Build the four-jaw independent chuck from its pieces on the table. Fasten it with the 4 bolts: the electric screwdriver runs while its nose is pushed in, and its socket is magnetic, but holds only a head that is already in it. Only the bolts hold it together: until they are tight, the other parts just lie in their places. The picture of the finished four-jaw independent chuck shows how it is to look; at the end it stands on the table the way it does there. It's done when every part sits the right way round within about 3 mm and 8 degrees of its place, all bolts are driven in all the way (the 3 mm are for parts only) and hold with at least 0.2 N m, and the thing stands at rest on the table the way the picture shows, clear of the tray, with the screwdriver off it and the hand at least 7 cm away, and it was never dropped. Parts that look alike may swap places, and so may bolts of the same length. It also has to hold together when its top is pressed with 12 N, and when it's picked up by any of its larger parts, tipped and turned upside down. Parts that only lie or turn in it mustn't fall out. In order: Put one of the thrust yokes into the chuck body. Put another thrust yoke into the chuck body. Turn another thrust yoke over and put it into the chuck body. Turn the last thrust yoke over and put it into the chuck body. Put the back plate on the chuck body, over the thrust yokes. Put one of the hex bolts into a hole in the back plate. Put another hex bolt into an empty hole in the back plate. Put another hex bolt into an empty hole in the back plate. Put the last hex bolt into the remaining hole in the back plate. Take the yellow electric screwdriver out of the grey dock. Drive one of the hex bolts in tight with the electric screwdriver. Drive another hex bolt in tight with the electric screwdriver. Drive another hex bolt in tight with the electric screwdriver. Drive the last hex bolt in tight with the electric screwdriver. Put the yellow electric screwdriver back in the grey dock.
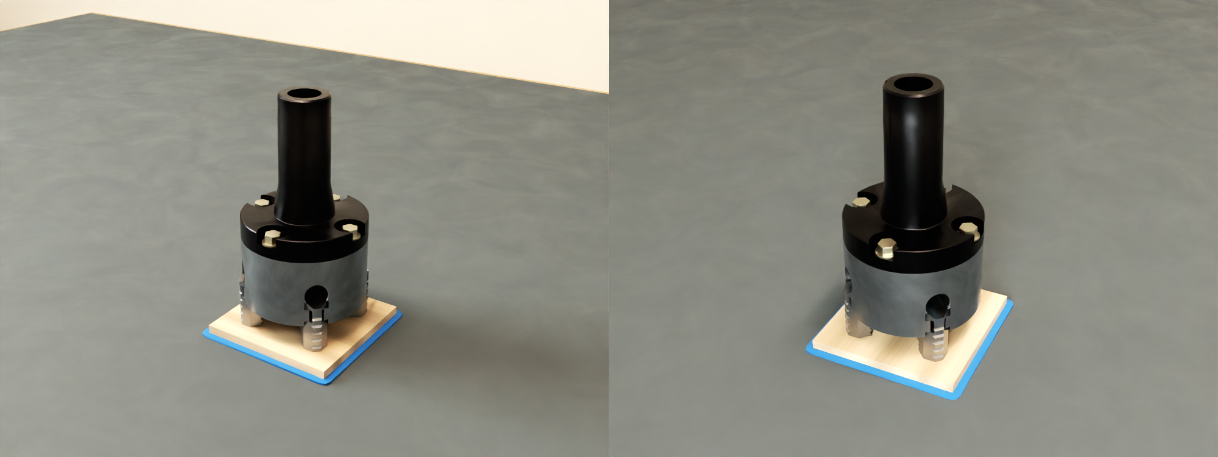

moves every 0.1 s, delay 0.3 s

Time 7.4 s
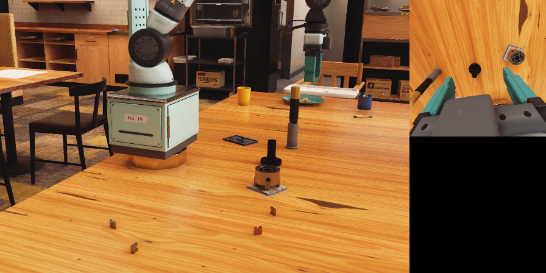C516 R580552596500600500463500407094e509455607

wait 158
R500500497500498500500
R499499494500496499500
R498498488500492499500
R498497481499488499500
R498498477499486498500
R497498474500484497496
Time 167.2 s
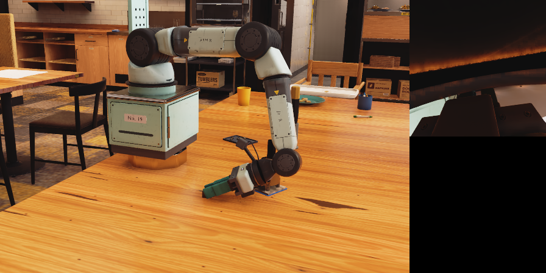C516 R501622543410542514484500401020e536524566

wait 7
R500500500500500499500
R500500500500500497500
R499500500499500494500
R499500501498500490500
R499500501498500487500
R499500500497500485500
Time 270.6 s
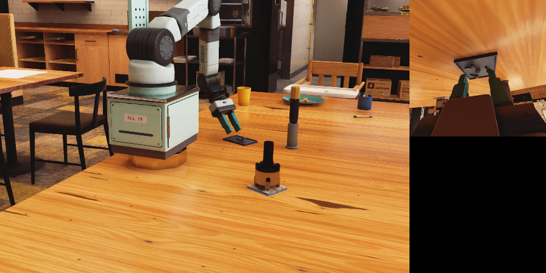C516 R529618688544577454572500569040e498496688

R506504494498501498500
R506505494498501498497
R504505496
R502505498
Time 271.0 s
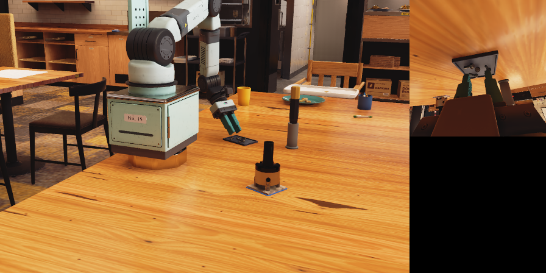C516 R531619686545575451573500568021e499498689

R501505499
R501505499
hold
R501502499
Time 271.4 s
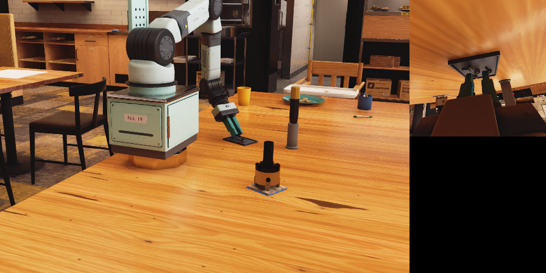C516 R532621684546574450573500568018e500500690

R501501498
R501501497
R502501498
R502500498
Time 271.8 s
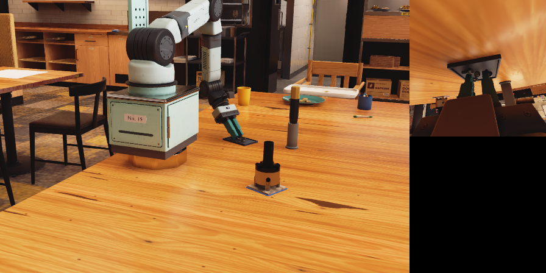C516 R533622684546574450573500568018e500501690

hold
R501501499
hold
R501501500500500500482
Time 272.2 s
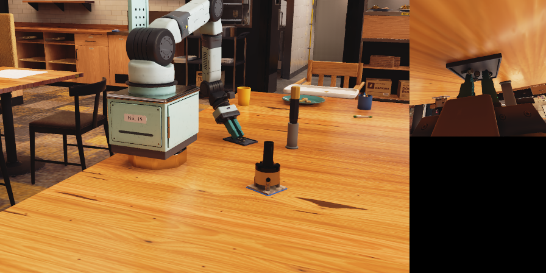C516 R533622683546574450573500568018e500501690

hold
hold
hold
hold
hold
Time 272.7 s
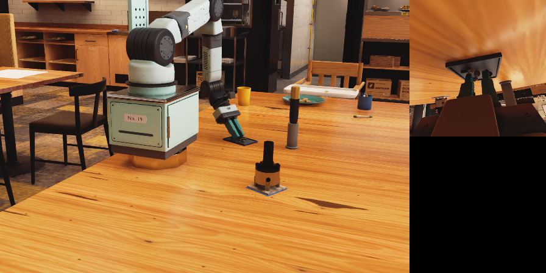C516 R533622683546574450573500568011e500501690

hold
hold
hold
hold
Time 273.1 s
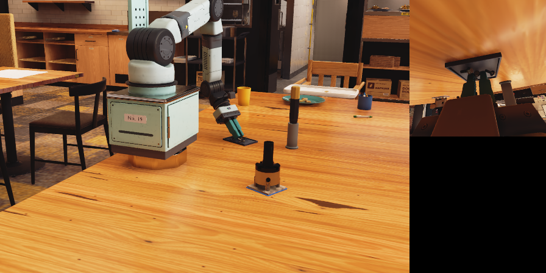C516 R533622683546574450573500568011e500501690

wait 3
R500500499
R500497499
R501492498
R505486495501500501500
R511480490503500503500
R518475483506500505500
R523473476507500506500
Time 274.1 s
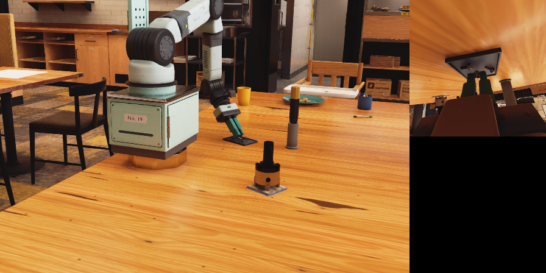C516 R534619682546574451573500568011e501497688

R526472471508501507500
R527473467509501508500
R526476465509500509500
R524479464509500509500
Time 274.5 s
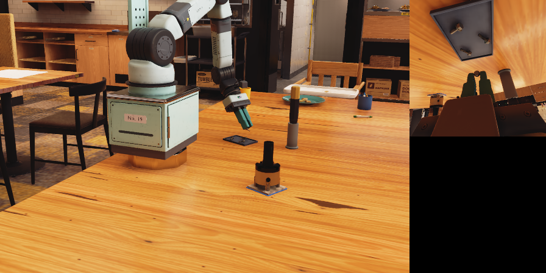C516 R544607672538583459574500568011e508482673

R523480461510500509500
R522482459510500508500
R520485459510500508500
R519486457510500509500
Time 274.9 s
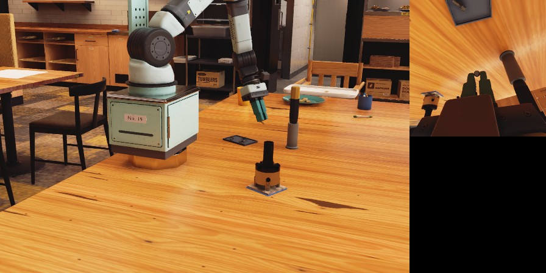C516 R555597656526592471574500568011e516469649

R518486454510500509500
R515489453510500509500
R513491451510500509500
R511492449510500510500
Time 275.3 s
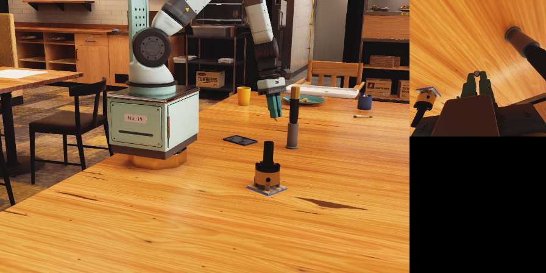C516 R564590635513598487574499568011e520464621

R508493449510500509500
R505494449511500509500
R501496450510500509500
R499497449510500509500
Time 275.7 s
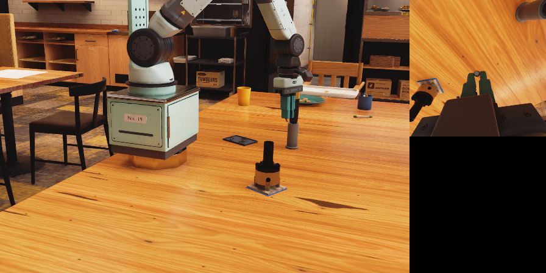C516 R569587616500600501574499567011e520467591

R498500451510500509500
R496502450510500509500
R493504451510500509500
R489506450510500509500
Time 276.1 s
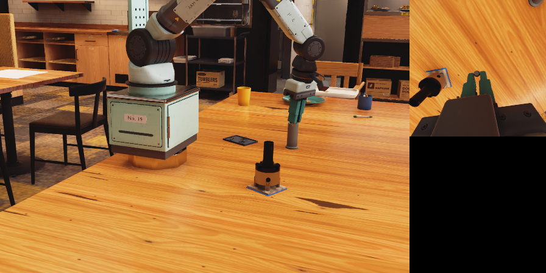C516 R569586594486598516574499567011e516476569

R486509450510500509500
R486511453509500509500
R484514454509500509500
R484516460509500508500
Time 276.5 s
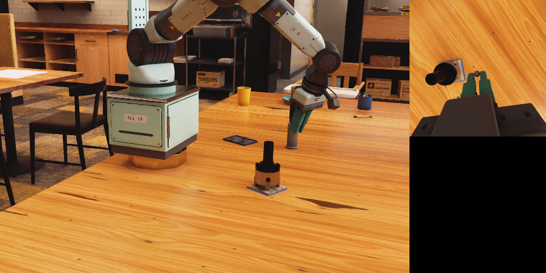C516 R565588572474591531574499567011e513488554

R484515469507500506500
R484513480505500505500
R486510492
R490507501501500501500
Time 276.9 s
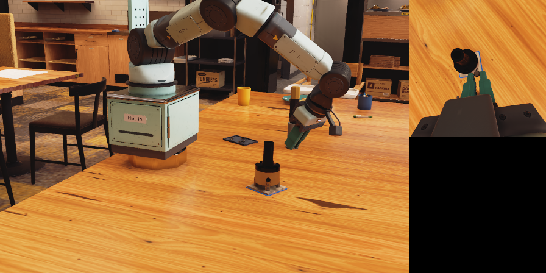C516 R558594555464583542574499567011e512502545

R494504503
R496502503
hold
hold
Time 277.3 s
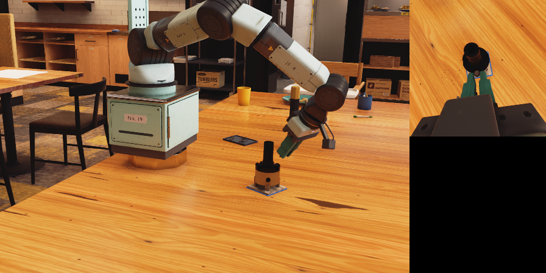C516 R553598554461581544575499567011e510505543

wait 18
R500501500
R500503500
R499506500
R498509501500499500500
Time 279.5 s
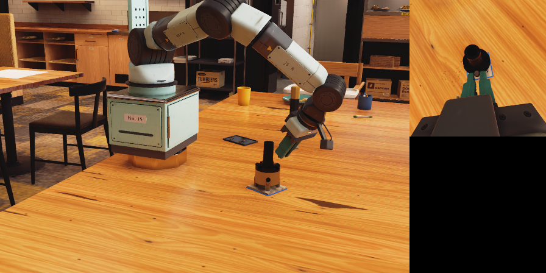C516 R553598554461581544575499567011e510504543

R498512502
R498513502
R498512502
R499510502
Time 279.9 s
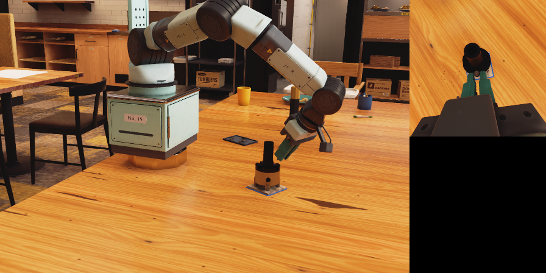C516 R552601554461581544574499567011e511506543

R499508501
R499505500
R500502500
R500501500
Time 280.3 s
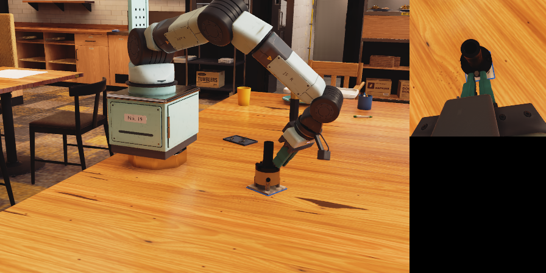C516 R552606555461581544574499567011e511509543

R500502501
R500502501
R500503500
hold
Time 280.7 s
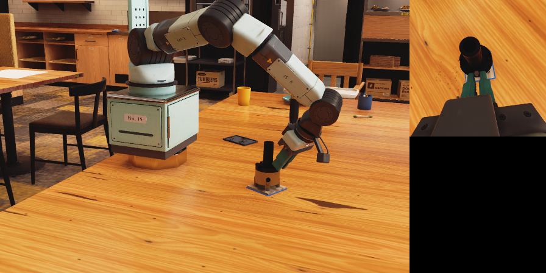C516 R551607555461581544574499567011e511509542

hold
hold
hold
hold
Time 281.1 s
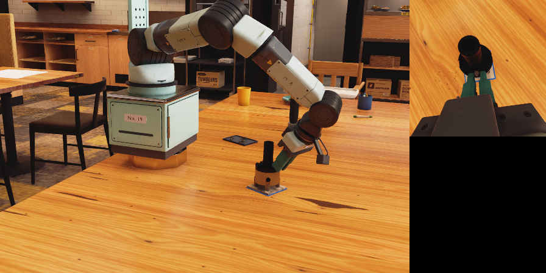C516 R551608555461581544574499567011e512510542

R500500500
R500501500
R501503500500500500515
R501502500500500500506
hold
R500500501
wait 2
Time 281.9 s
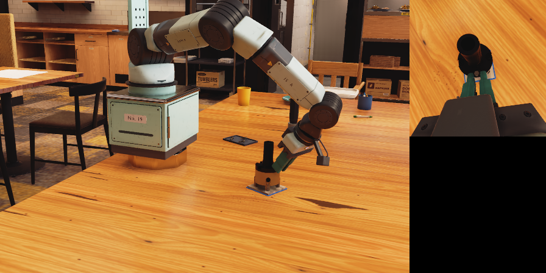C516 R552608555461581544574499567025e512511542

hold
R501498499
R501496498500500500503
R503492496
R505489494500500500507
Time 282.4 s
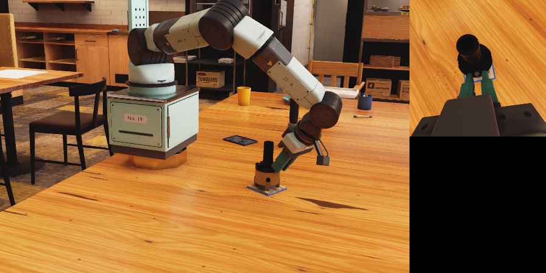C516 R552608555461581544574499567017e512510542

R507486493
R506487493
R505490494
R503494496
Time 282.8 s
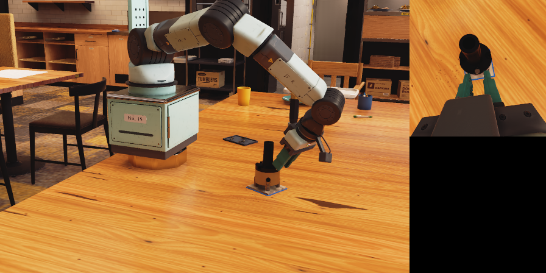C516 R553605553461581544574499567024e512509543

hold
R500500500500500500505
R500500500
hold
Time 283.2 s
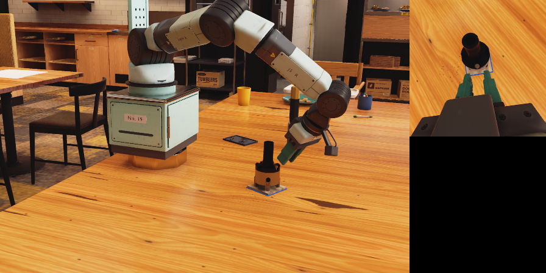C516 R555601551461581544574499567024e512508543

R500500500500500500497
hold
hold
hold
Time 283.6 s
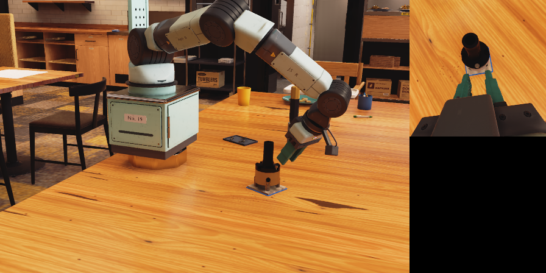C516 R555601551461581544574499567029e512508543

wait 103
R501499501
R502495503499501500500
R504489509498502499500
R507481516497504497500
R511473523496505496500
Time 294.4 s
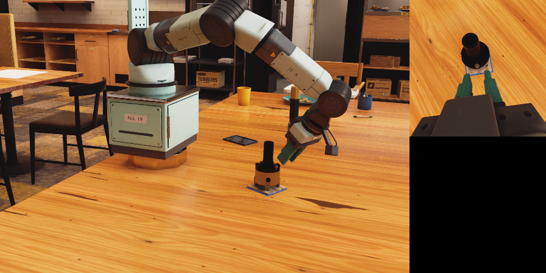C516 R556600552461581544574499567026e512508544

R513466529494506495500
R514465533493506495500
R513467536493507495500
R513469539493508495504
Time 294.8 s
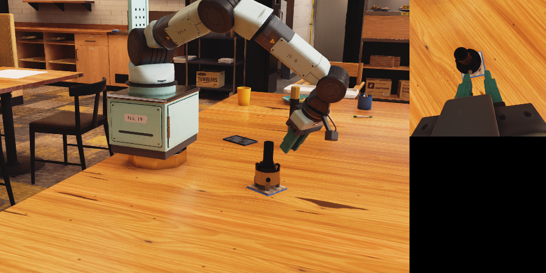C516 R559591560468585542578499562026e510494548

R512471539492508495500
R510473538492508495500
R509476541492508495500
R508479544491509495500
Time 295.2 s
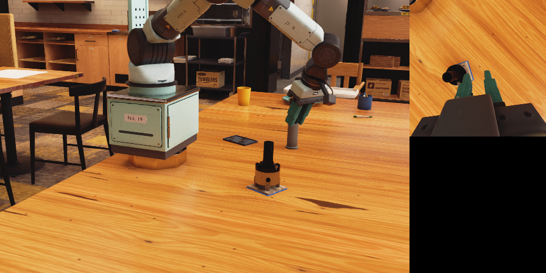C516 R565576576479592534585499553027e508477559

R506483544490509496500
R504487545490509496500
R502491547489509496500
R500495546489509496505
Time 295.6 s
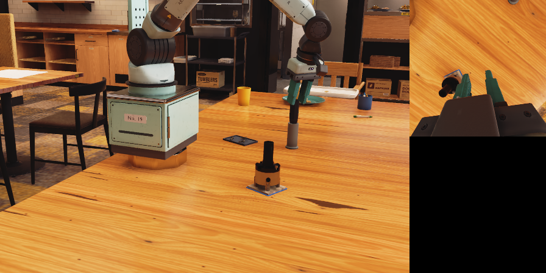C516 R568567594490597523591499542030e506464574

R498497549489510496500
R496500550489510497504
R494502550489510498500
R492504545489510498500
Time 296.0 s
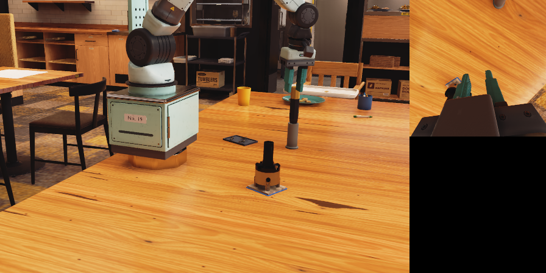C516 R569563615498600508596499529030e507456593

R488506545488509498500
R485509544488509499503
R484512544488510499500
R484515542489510499504
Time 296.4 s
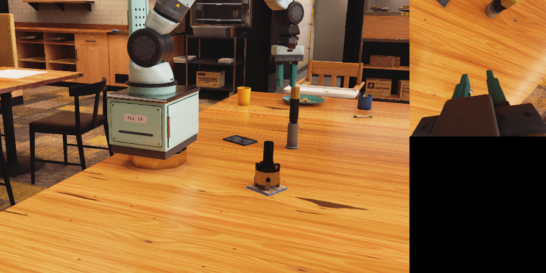C516 R565564636502600491599499515034e509455612

R482518539489509500500
R480522538489509501500
R480523536490509501500
R479526536490508501500
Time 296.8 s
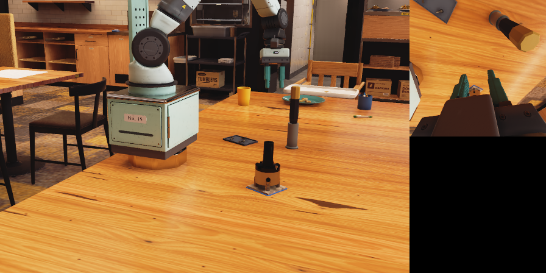C516 R558570655501596473600499500038e514460631

R479529534490508501505
R477532532490508502500
R477535528491507502497
R477538525492507502500
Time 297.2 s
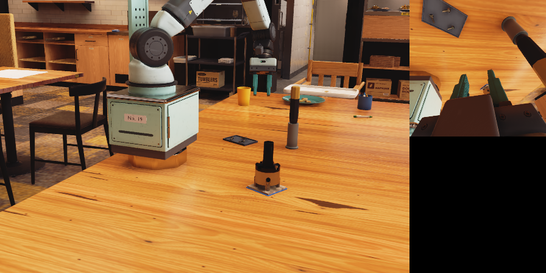C516 R549581671495591458599500487043e519473649

R477538522493507502500
R477538521493506502500
R479537519493506502500
R482536517494505502500
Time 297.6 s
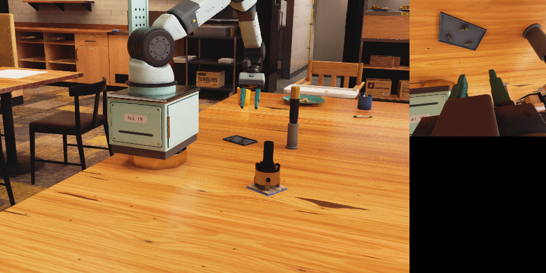C516 R538597683487584447597500476040e522490665

R486531513496504501500
R491523509498502501500
R496514504499501501500
R499507502
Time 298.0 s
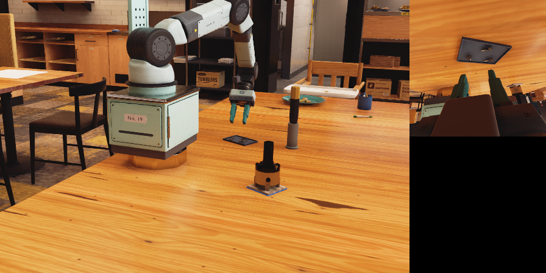C516 R530612690480578441595500468040e521507676

hold
hold
hold
hold
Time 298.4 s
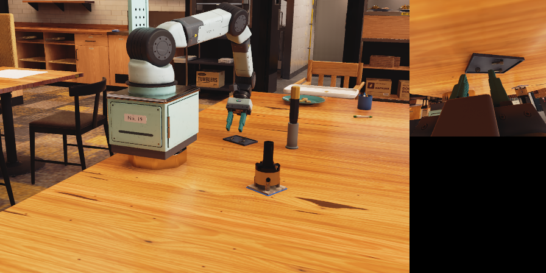C516 R528618692478577439594500467040e521511677

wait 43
R500500500500500500503
R500500499499500500500
R499501497498500500491
R498501494495500501500
R497502492493500503484
R496503490491499504500
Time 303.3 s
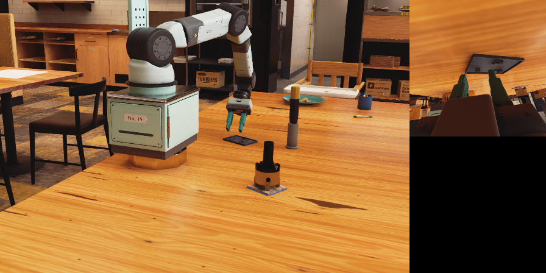C516 R528618692478576439594500467043e521512678

R496503489490499504496
R496504490491499503500
R497506494495500502500
R498506497497500501500
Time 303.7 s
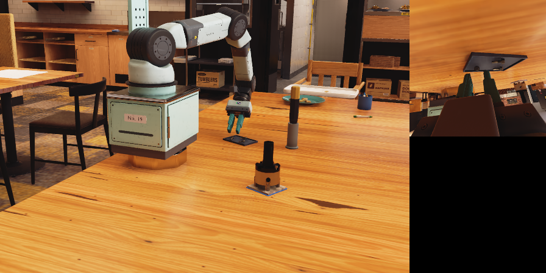C516 R527619688476568431595500467019e521518680

R499506498
R500505499
R501503500500500500503
hold
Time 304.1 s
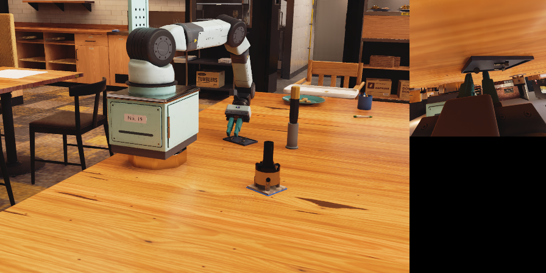C516 R526621686474562426595500468019e520523681

hold
R500500500500500500478
hold
hold
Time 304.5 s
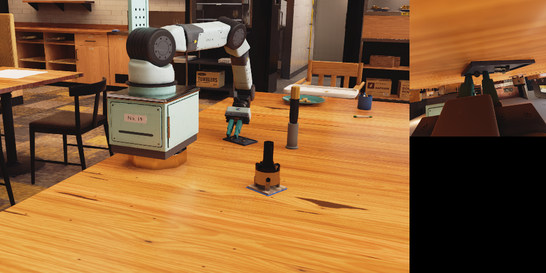C516 R526622685474562425595500468022e520523681

hold
hold
hold
hold
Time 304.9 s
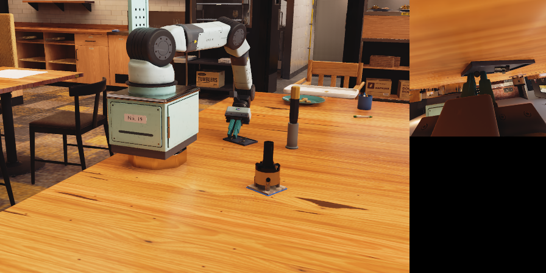C516 R526622685474562425595500468011e520523681

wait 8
R500498500
R500496500
R500492496501500499500
R500487489503501499500
R501482480506502498500
R501480471508503497500
R502480463510505496500
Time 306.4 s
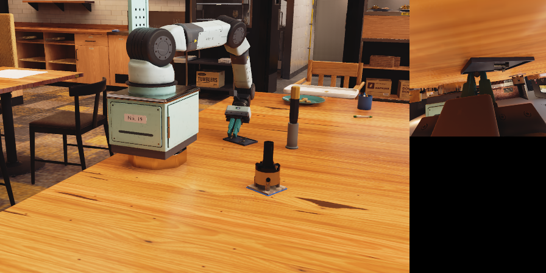C516 R526619684475563426595500468011e521517679

R502481458512505496500
R502484456512505496500
R502485455512505495500
R502486455512505494500
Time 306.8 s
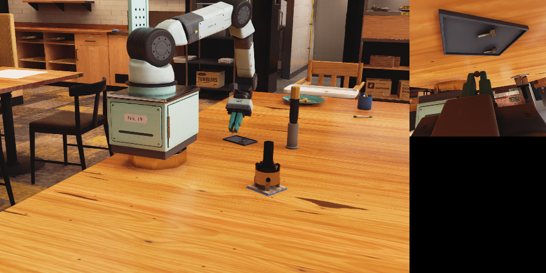C516 R527611670474573437593500462011e525496666

R502486454512505494500
R502486452512505494500
R502488453512505494500
R502490453512506493500
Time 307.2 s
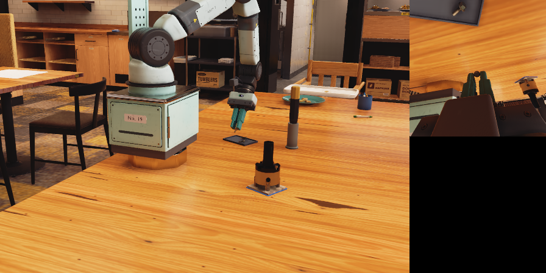C516 R528605650477586454590500456011e525477647

R502490452512506493500
R503491452512505493500
R504493451512505493500
R503494452511505492500
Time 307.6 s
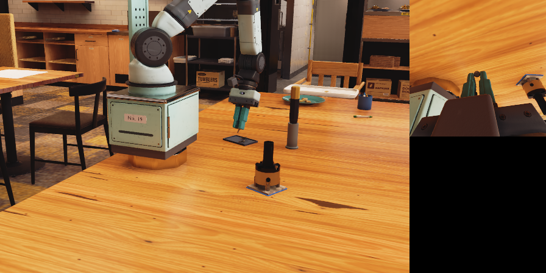C516 R529600630483595473586501448011e520465627

R502494452511506492500
R501494454511506492500
R502494457510505492500
R503495457509505492500e470500443
